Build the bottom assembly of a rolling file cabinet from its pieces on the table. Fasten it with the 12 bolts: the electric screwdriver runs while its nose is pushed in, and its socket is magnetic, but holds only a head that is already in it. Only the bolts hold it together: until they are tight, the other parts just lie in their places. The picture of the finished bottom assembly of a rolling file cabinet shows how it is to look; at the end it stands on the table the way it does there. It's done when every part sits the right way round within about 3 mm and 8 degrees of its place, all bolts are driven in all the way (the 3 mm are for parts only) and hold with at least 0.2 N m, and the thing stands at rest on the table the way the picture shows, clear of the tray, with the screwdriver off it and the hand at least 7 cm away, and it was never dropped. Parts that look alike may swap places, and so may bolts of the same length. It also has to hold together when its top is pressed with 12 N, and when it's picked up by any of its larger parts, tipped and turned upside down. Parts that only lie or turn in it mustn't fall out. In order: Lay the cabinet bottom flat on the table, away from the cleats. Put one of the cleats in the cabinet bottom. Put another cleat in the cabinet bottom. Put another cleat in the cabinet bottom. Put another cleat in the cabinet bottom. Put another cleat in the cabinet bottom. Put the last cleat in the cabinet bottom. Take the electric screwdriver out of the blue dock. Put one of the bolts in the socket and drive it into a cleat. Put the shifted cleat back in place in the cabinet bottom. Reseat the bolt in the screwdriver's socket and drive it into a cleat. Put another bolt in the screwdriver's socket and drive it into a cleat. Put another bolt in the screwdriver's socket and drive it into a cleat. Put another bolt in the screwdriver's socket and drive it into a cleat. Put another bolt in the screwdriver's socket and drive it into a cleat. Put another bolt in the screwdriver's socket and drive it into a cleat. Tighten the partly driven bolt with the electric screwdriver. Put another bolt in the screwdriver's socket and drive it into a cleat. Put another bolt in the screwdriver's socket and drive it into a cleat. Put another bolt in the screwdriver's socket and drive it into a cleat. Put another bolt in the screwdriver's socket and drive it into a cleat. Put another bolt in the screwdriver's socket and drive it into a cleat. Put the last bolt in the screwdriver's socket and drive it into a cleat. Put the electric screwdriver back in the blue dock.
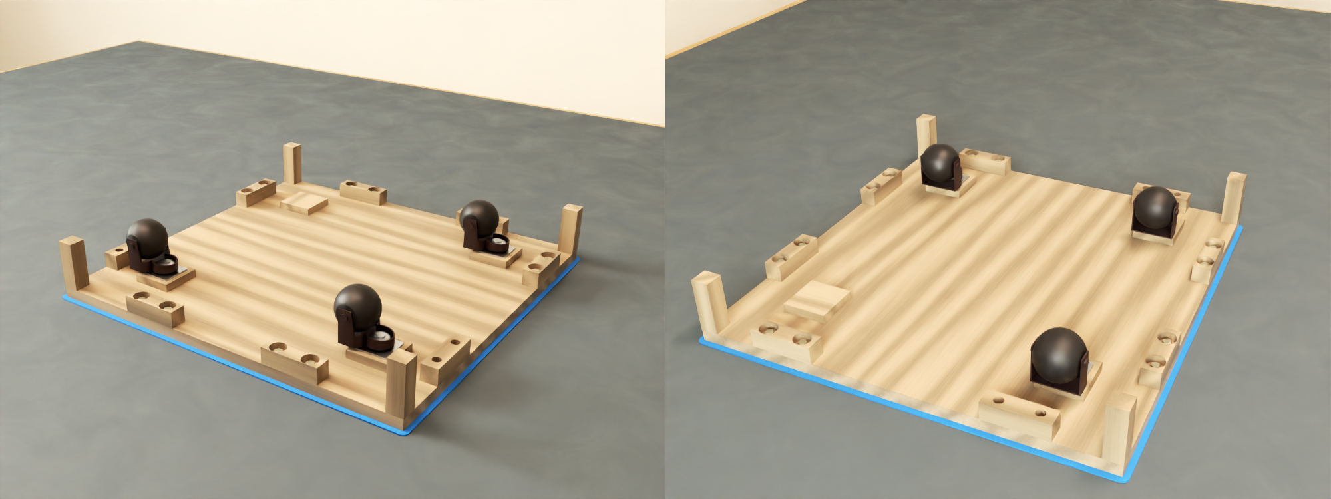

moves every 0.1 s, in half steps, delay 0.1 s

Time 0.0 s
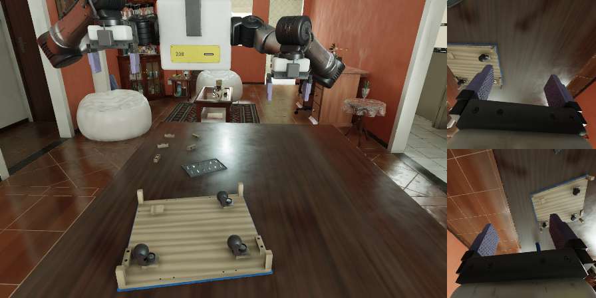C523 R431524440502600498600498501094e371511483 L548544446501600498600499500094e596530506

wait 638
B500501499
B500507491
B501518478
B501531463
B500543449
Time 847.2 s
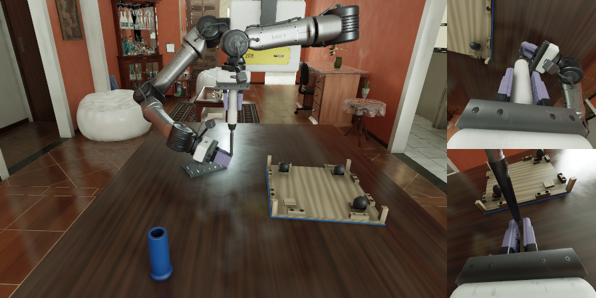C523 R509594452590539482481498402010e426560529 L511553453498600502400498500030e589494471

hold
hold
hold
hold
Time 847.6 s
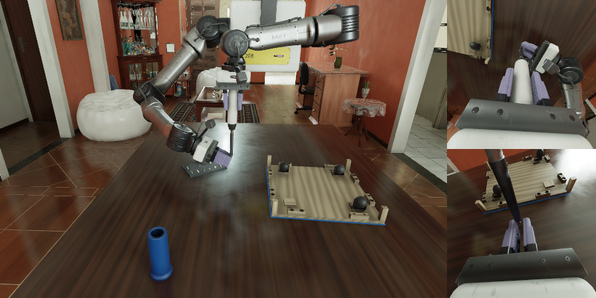C523 R509594452590539482481498402010e426560529 L511553453498600502400498500030e589494471

hold
hold
hold
hold
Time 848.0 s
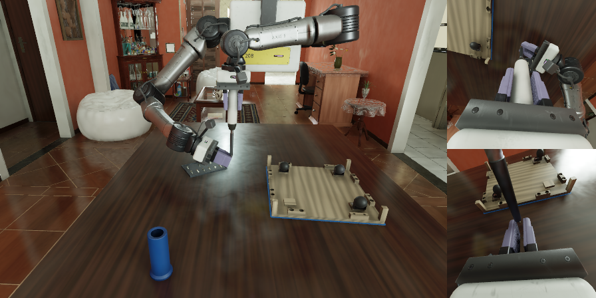C523 R509594452590539482481498402010e426560529 L511553453498600502400498500030e589494471

hold
hold
hold
hold
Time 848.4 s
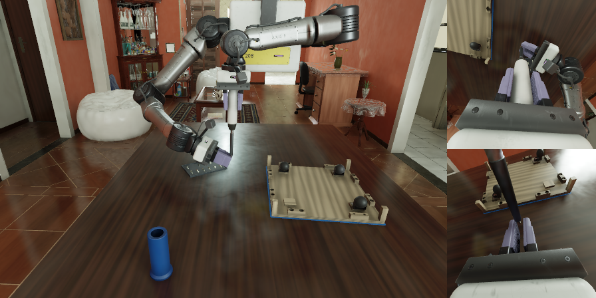C523 R509594452590539482481498402010e426560529 L511553453498600502400498500030e589494471

hold
hold
hold
hold
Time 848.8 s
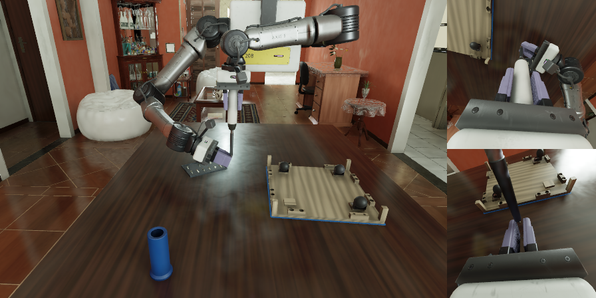C523 R509594452590539482481498402010e426560529 L511553453498600502400498500030e589494471

hold
hold
hold
hold
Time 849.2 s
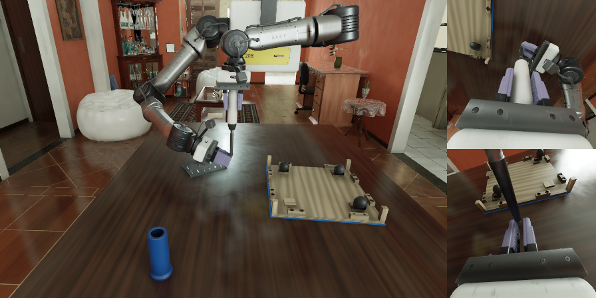C523 R509594452590539482481498402010e426560529 L511553453498600502400498500030e589494471

hold
hold
hold
hold
hold
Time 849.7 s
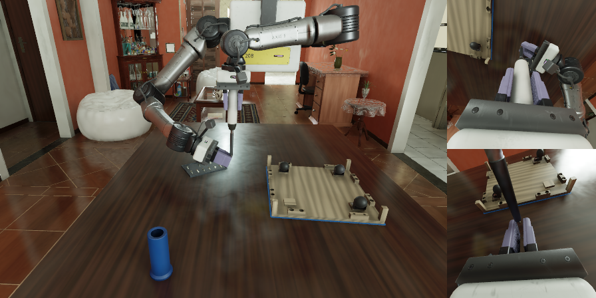C523 R509594452590539482481498402010e426560529 L511553453498600502400498500030e589494471

hold
hold
hold
hold
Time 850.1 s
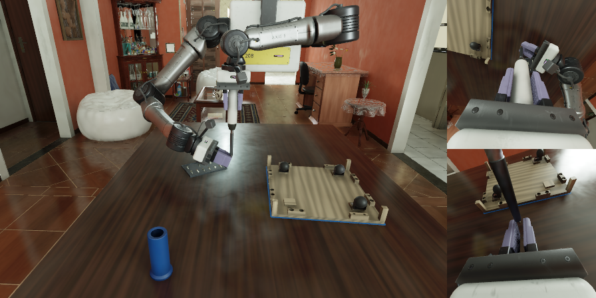C523 R509594452590539482481498402010e426560529 L511553453498600502400498500030e589494471

hold
hold
hold
hold
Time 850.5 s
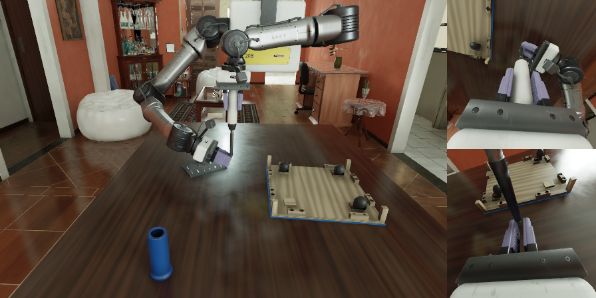C523 R509594452590539482481498402010e426560529 L511553453498600502400498500030e589494471

hold
hold
L499498497
R500500500500500500490
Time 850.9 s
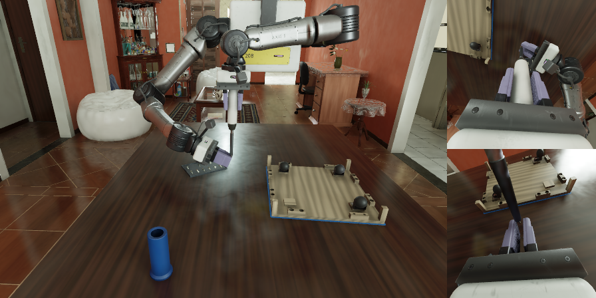C523 R509594452590539482481498402010e426560529 L511553453498600502400498500030e589494471

L499498497
hold
hold
hold
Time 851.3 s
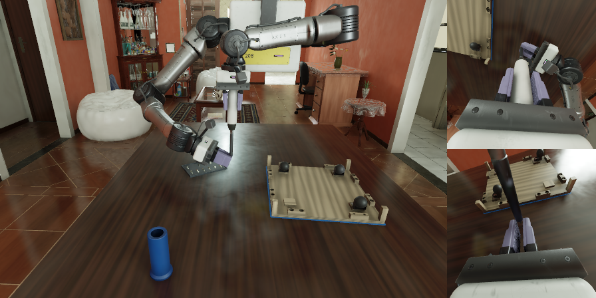C523 R509594452591539482481498402005e426560529 L511552453498600502400498500030e588494471

hold
hold
R500500500 L500498500500500500500
hold
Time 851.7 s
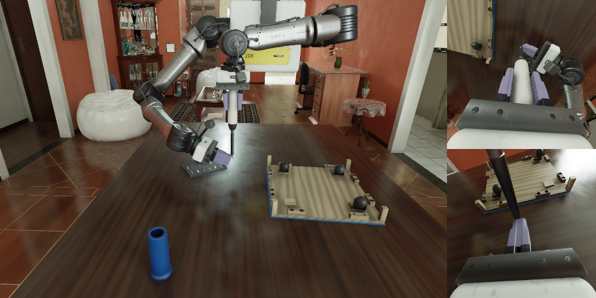C523 R509594452590539482481498402000e426560529 L511552453500600502400500501030e588493471

hold
hold
hold
hold
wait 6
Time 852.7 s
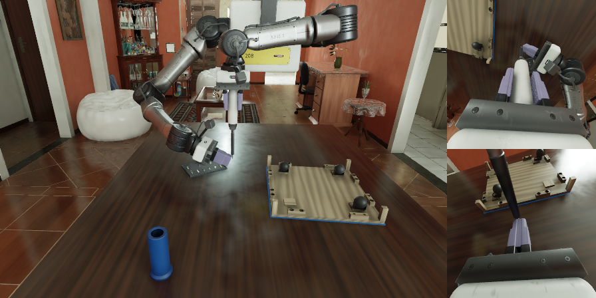C523 R509594452591539482481498402000e426560529 L511552453500600502400500501030e588493471

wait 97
R501500498500500500514
R500500500500500500511
hold
R500500500
L500498500499500502500
hold
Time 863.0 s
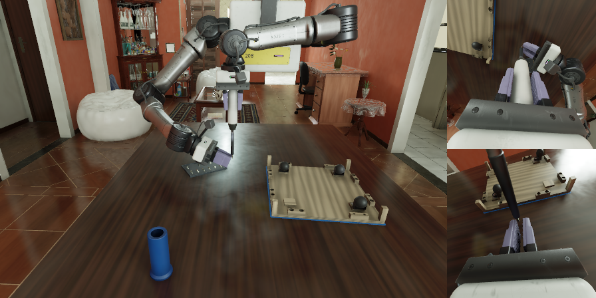C523 R509594452591539482481498402011e426560529 L511552453500600502400500501030e588493471

L501498498
hold
hold
hold
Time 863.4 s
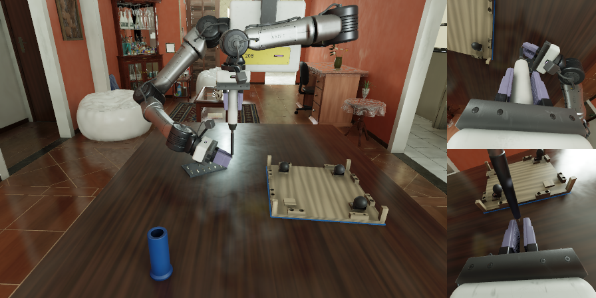C523 R509594452591539482481498402011e426560529 L511552453499600502400499501030e588493471

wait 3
L499498502
L499498504497500501500
L498496506495500502500
L499496504495500502500
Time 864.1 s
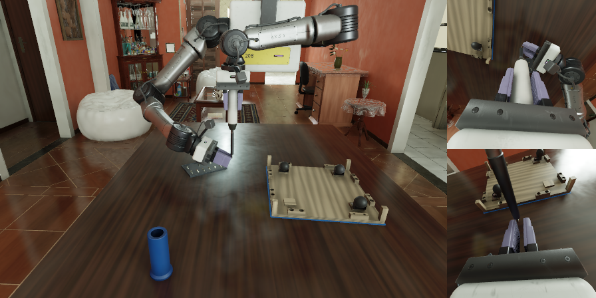C523 R509594452591539482481498402011e426560529 L511552453499600501400499501030e588493471

L497496503
L495496502499500502500
L492494504
L493496502
